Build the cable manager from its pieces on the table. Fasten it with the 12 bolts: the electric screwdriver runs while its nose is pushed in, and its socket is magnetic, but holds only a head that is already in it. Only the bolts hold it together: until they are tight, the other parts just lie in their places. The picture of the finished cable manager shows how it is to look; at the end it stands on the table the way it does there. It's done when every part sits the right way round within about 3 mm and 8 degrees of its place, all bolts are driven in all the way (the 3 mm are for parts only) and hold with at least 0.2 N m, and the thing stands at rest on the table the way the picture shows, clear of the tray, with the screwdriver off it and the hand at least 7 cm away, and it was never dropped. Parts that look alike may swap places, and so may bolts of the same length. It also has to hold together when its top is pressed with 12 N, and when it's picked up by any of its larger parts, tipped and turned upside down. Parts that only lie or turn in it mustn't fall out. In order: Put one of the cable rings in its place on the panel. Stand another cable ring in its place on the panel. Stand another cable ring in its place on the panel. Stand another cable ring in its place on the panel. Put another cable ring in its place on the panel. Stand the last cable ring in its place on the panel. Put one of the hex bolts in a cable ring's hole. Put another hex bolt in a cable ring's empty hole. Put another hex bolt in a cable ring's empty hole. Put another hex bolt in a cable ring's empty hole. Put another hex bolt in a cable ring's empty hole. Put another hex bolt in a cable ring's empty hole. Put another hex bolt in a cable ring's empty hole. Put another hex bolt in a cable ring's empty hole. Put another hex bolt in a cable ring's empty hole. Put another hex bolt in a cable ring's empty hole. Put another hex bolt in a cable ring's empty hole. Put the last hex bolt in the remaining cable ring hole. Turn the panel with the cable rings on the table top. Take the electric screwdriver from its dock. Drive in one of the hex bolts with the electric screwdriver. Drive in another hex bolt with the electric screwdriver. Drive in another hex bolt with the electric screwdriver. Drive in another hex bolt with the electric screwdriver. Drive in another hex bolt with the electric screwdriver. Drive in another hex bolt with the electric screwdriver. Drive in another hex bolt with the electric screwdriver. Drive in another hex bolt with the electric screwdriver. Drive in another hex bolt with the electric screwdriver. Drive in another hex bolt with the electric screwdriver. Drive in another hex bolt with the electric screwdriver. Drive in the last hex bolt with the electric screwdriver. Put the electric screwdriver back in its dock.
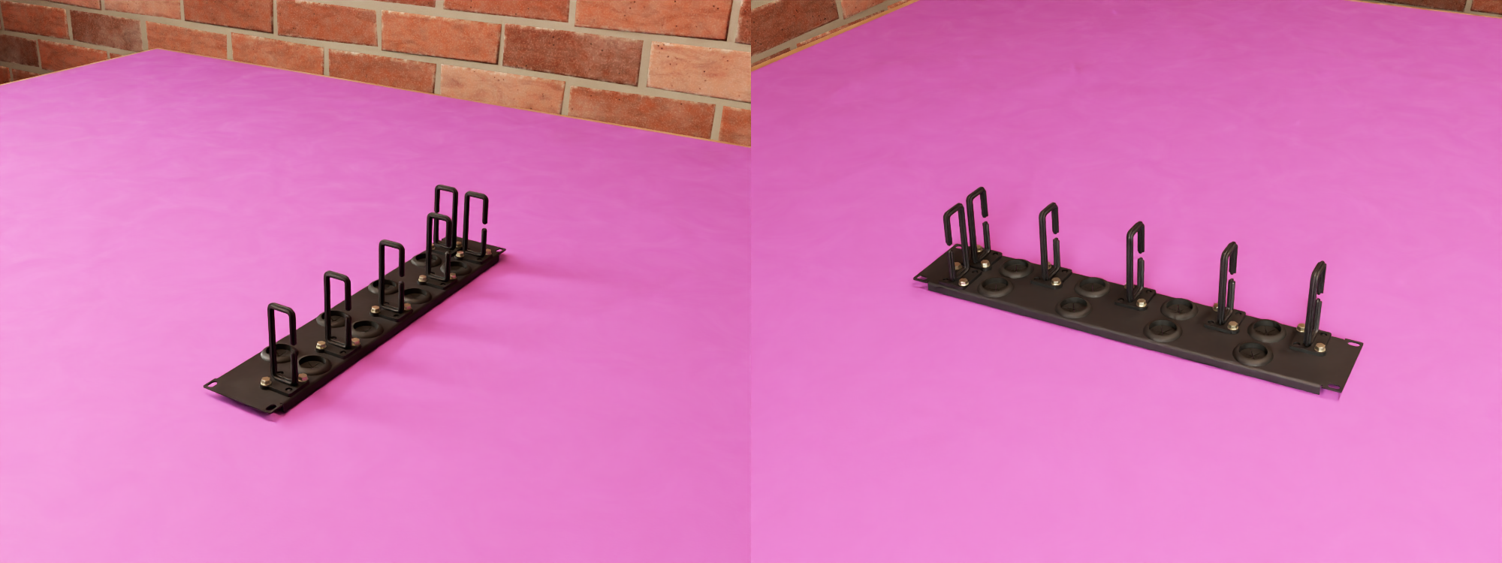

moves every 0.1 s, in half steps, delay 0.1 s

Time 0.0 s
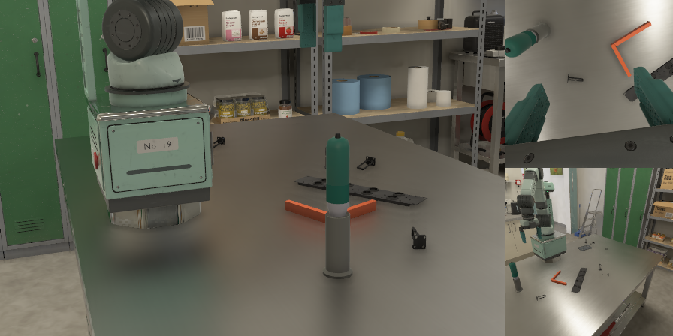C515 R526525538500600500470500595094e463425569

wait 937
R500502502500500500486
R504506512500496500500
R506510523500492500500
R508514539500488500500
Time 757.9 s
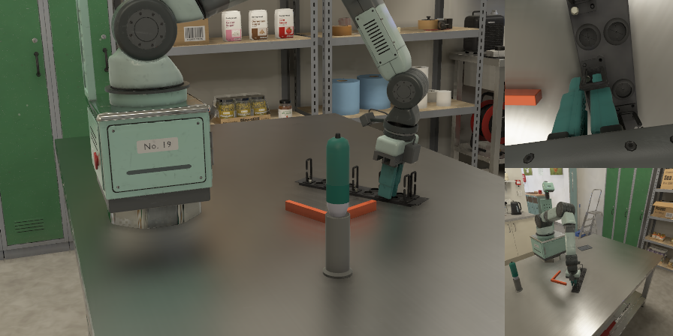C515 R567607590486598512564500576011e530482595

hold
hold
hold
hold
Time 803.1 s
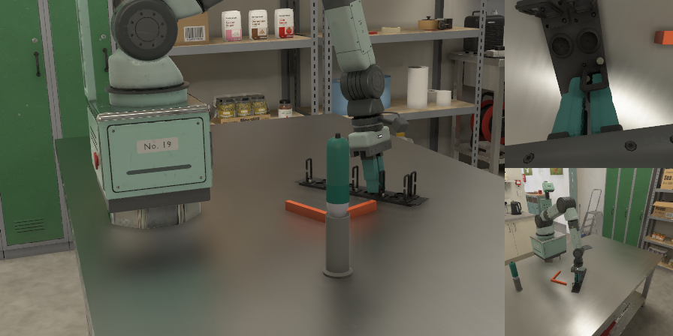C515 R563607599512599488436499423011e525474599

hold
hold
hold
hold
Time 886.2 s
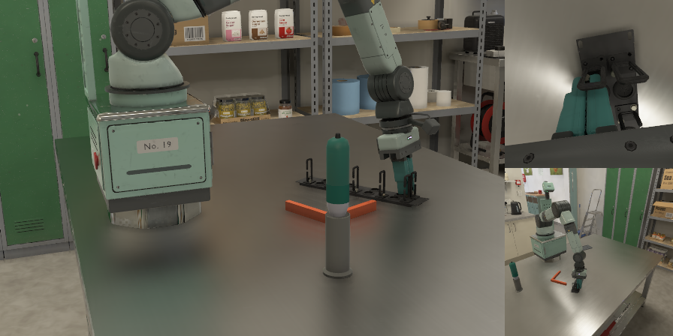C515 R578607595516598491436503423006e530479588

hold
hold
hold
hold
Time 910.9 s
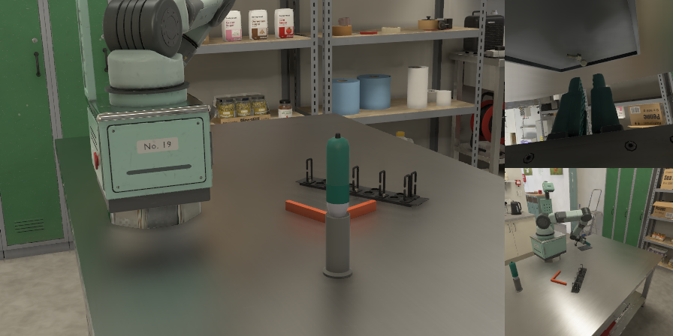C515 R434603702517556581402500521012e474505664

R502514498
R502514500500502500500
R500512500
R500506500
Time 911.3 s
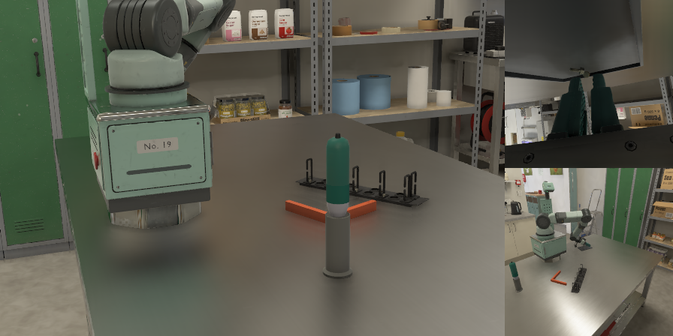C515 R434606702518556581402500521012e473509665

hold
R500500500500500500488
hold
hold
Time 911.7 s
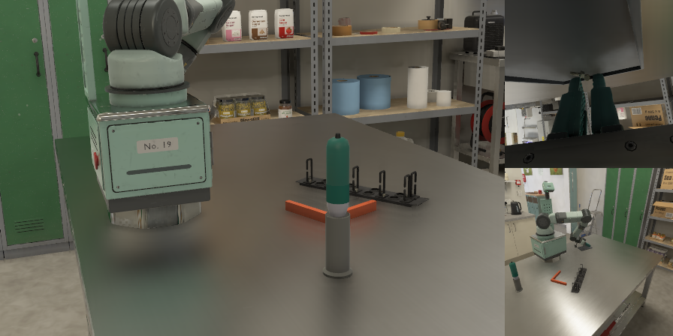C515 R435607702518556581402500521006e473509665

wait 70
R502498500
R502492500
R512486498499502504500
R527482494498504510500
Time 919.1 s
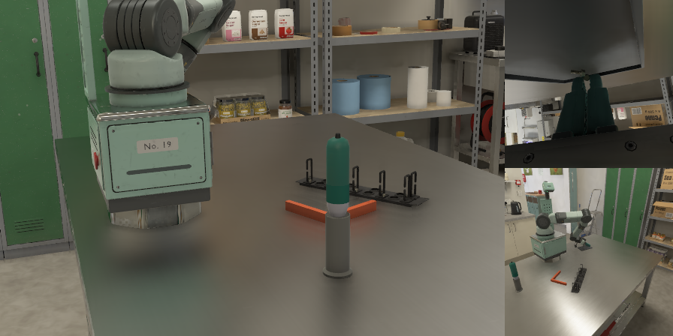C515 R435605702518557581402500521006e474507664

R549482489496508517500
R568482484495512521500
R588482479492518526500e599464445
R597484475492520529500
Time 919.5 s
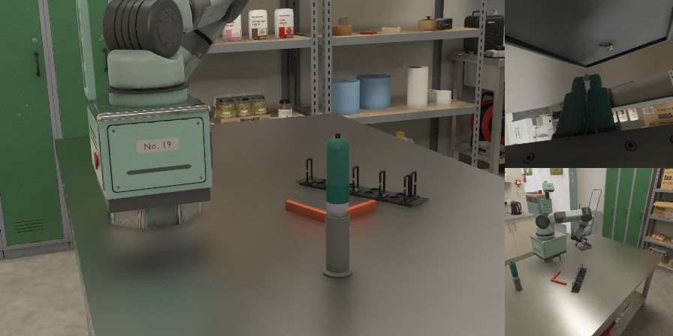C515 R445602699516560578404490528006e485502660

R601484473493522531500
R601486473491522532500
R596486469490522530500
R595486457490522528500
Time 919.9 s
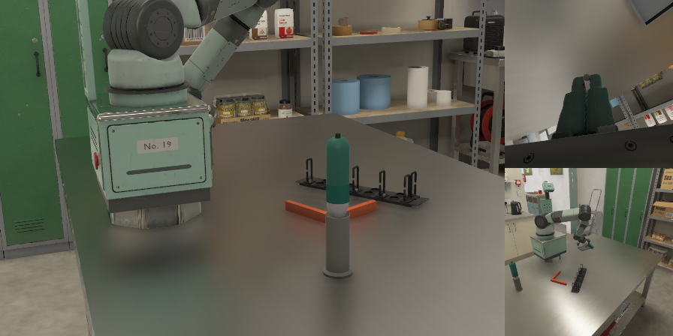C515 R469598693513569571416470545006e511491638

R588488442490522526500e569466396
R580492429491520524500
R579492419491520524500
R576486416491520522500
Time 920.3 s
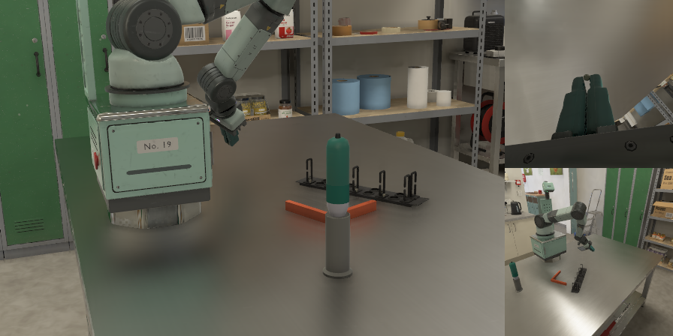C515 R487596680510576564432459560006e524484615

R574486416491520520500
R569490419491520520500
R571492419491522520500
R575490418491522520500
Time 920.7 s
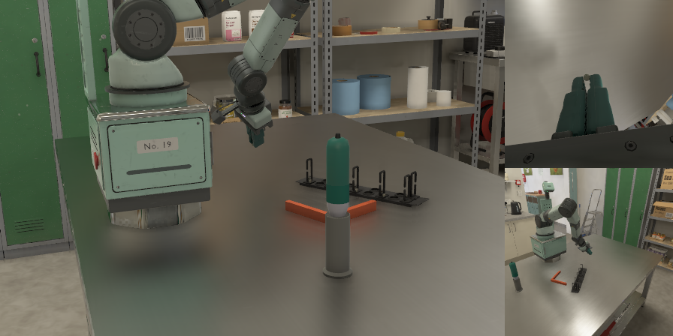C515 R501593664507581558446454571006e528478598

R575490420491522520500
R571490420491524520500
R571490419489526520500
R569488419487526520500
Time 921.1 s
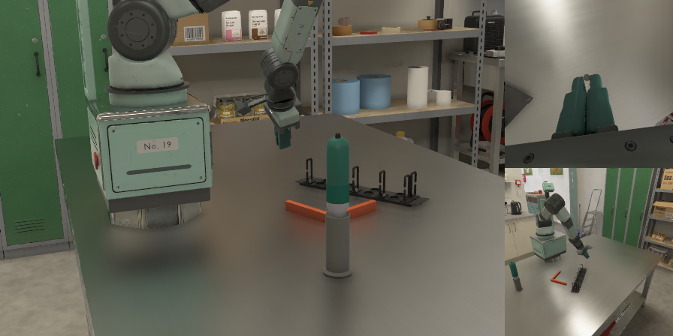C515 R517591646504585552467452581006e527470577

R567486419487528520500
R564484417487530520500
R564484415485530520500
R564482417485530519500
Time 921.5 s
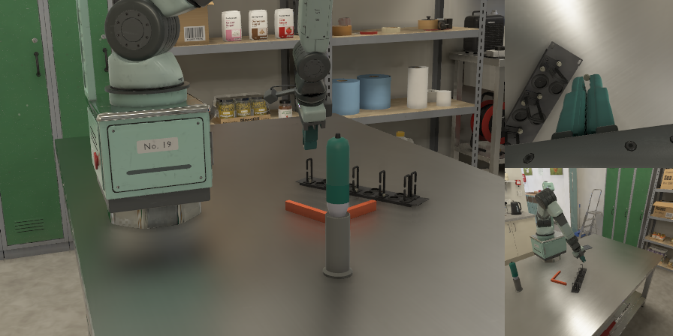C515 R533588626500591542495458591006e520461567

R565482419484530517500
R570484417484532517500
R571486420484532517500
R576486426484530517500
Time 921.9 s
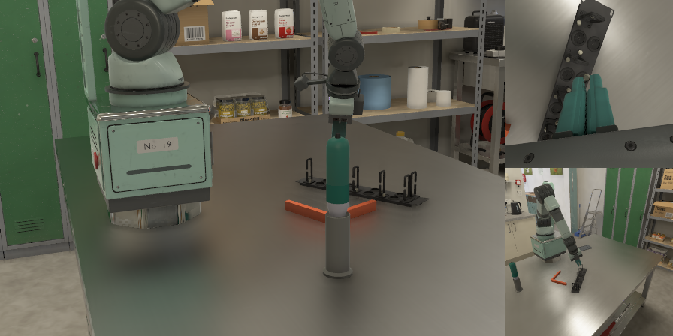C515 R547584609496595532521470593006e517457569

R579488431486530514500
R583488431484532513500
R583488431483532511500
R581490433483530511500
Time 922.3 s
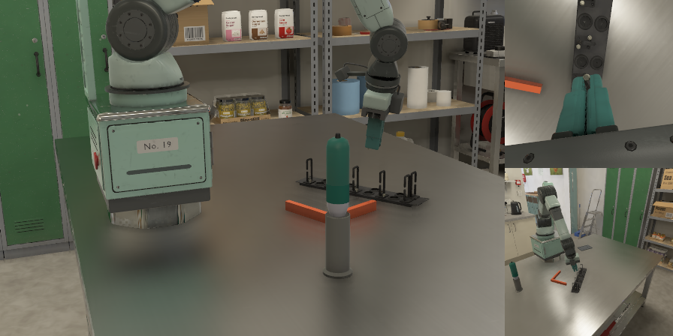C515 R565581594492597522545483588006e520460573

R570498439485526508500
R555510449487522508500
R539530464491518505500
R525550480494512503500
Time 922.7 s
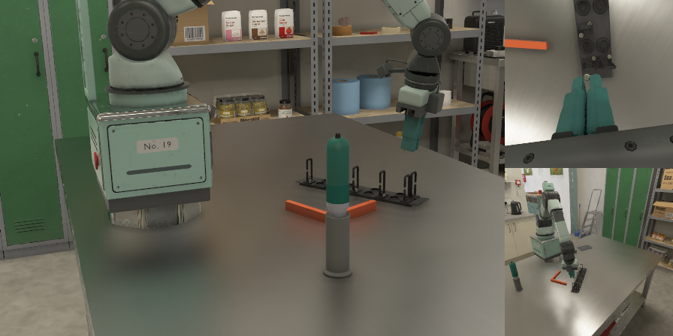C515 R578582581489598514561495579006e526469575

R513566490496506501500
R501578496
R494576499
R492562501
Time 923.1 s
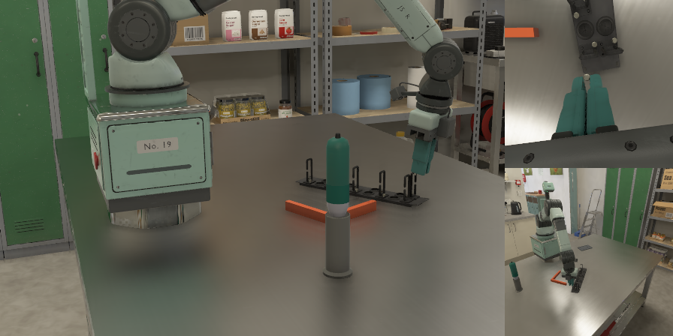C515 R580596579488599512565498576006e531480575

R494544503
R495526505
R497512505
hold
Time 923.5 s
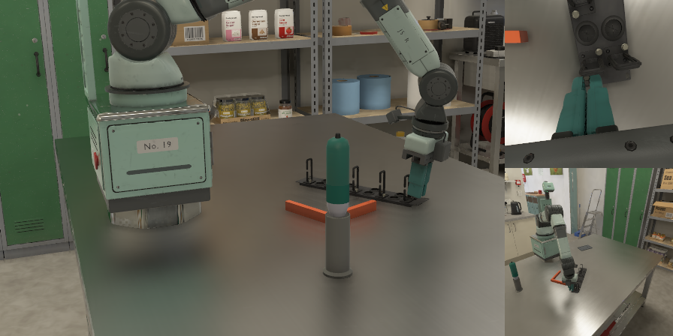C515 R579604580489599512565498576006e533484575

hold
hold
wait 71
R498506500
R496508501500502500500
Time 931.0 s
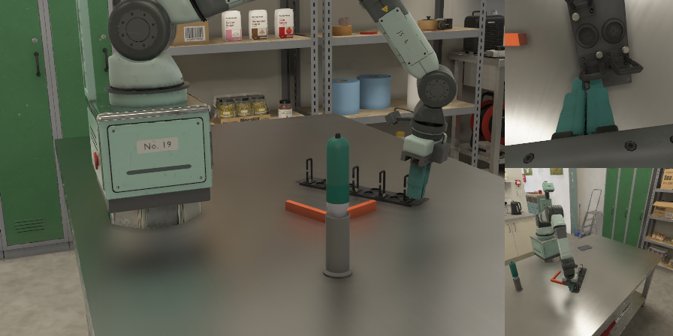C515 R579605580489599512565498576006e533484575

R496508501
hold
R500502500
R500502500
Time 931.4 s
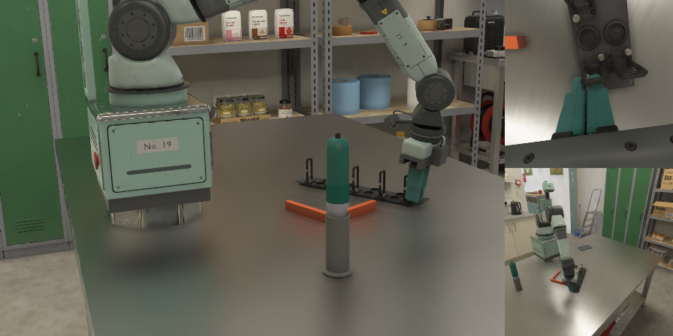C515 R578606580489599513565498576006e533485575

hold
R498502502
R496502503
hold
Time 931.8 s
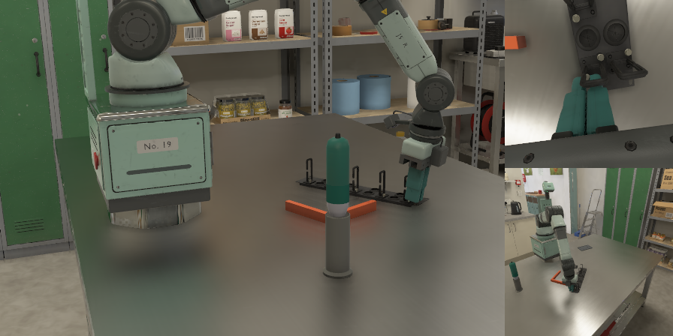C515 R578606580489599513565498576006e533485575

hold
R498500500
hold
R498500502
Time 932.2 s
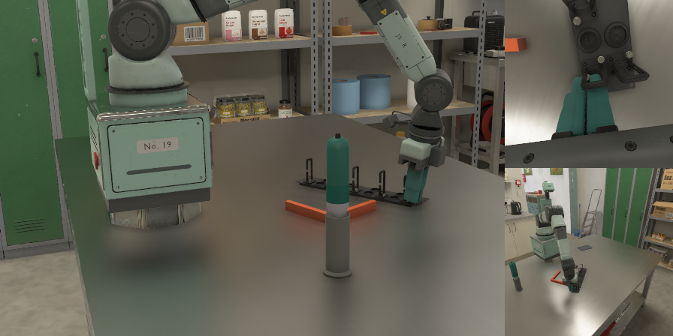C515 R578607580489599512565498576006e533485575

hold
hold
R500502500502500502500
R502504500
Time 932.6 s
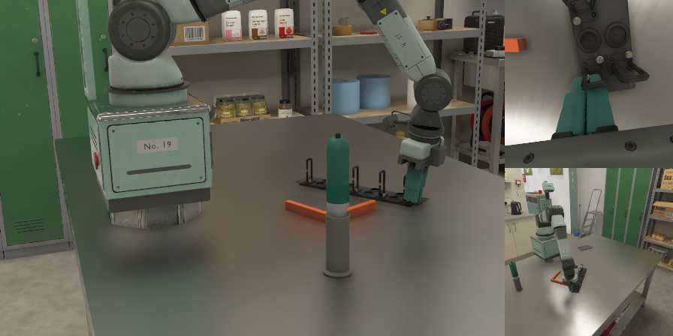C515 R578607581489599513565498576006e533485575

hold
hold
hold
hold
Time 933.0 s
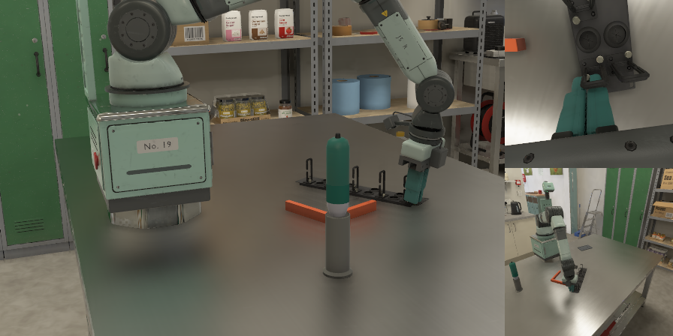C515 R578607581488598513565498576006e533486575

hold
hold
hold
hold
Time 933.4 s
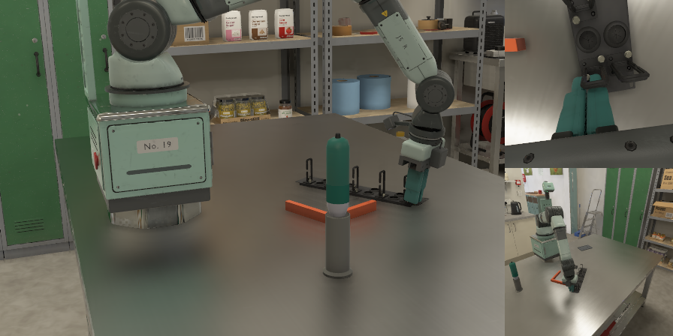C515 R578607581488598513565498576006e533486575

hold
hold
hold
hold
